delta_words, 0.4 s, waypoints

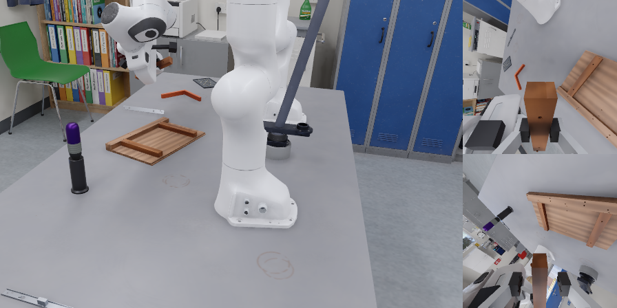R -299 406 1477, 9 67 -74, 59 56 58, 42. L -236 369 1430, 36 67 65, 9 67 -73, 22. Camera 632, 2 44 90, 100 -5 0

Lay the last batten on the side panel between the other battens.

R right 1 up 28 away 49 cw 1 open 18 L right 0 tipright 1 close 22
